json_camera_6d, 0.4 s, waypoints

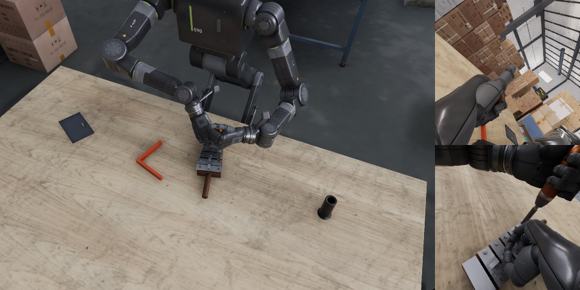R -15 -17 1348, 23 54 81, 38 72 -59, 0, tips 18 40 105, 20 50 107, 7 45 64, -10 42 57, -22 41 52. L -43 -72 1172, -87 -47 17, 46 -61 65, 0, tips 69 -94 79, 22 -33 69, 5 -29 61, -12 -28 58, -29 -50 72. Base. Camera 1083, 1 -64 -77
{"right": {"position": [-0.015, -0.017, 1.348], "rotation": [0.897, -0.440, 0.042, 0.379, 0.716, -0.586], "gripper": 0.000, "thumb": [0.018, 0.040, 0.105], "index": [0.020, 0.050, 0.107], "middle": [0.007, 0.045, 0.064], "ring": [-0.010, 0.042, 0.057], "little": [-0.022, 0.041, 0.052]}, "left": {"position": [-0.043, -0.072, 1.172], "rotation": [0.199, -0.639, -0.743, 0.459, -0.608, 0.647], "gripper": 0.000, "thumb": [0.069, -0.094, 0.079], "index": [0.022, -0.033, 0.069], "middle": [0.005, -0.029, 0.061], "ring": [-0.012, -0.028, 0.058], "little": [-0.029, -0.050, 0.072]}, "base": [0.000, 0.000, 0.000]}

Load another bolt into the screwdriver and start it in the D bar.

{"right": {"position": [-0.015, -0.017, 1.348], "rotation": [0.897, -0.440, 0.042, 0.379, 0.717, -0.585], "gripper": 0.000, "thumb": [0.018, 0.042, 0.104], "index": [0.020, 0.048, 0.106], "middle": [0.007, 0.044, 0.064], "ring": [-0.011, 0.042, 0.057], "little": [-0.021, 0.041, 0.052]}, "left": {"position": [-0.043, -0.072, 1.169], "rotation": [0.202, -0.635, -0.746, 0.458, -0.612, 0.645], "gripper": 0.000, "thumb": [0.064, -0.096, 0.080], "index": [0.022, -0.035, 0.064], "middle": [0.005, -0.033, 0.058], "ring": [-0.012, -0.030, 0.054], "little": [-0.029, -0.050, 0.072]}, "base": [0.000, 0.000, 0.000]}
